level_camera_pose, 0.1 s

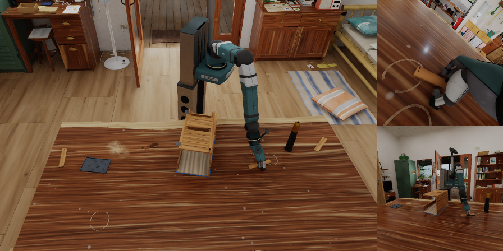R 411 1286 1035, 14 99 2, 15 0 -99, 29, tips 16 16 107, 16 77 108, 6 44 74. Base. Camera 1282, 1 69 73, 100 -1 0
R603821509514599502515500401029t500500500i500500500m500500500 B500500500

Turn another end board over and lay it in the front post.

R603820509513599502516500401030t501499500
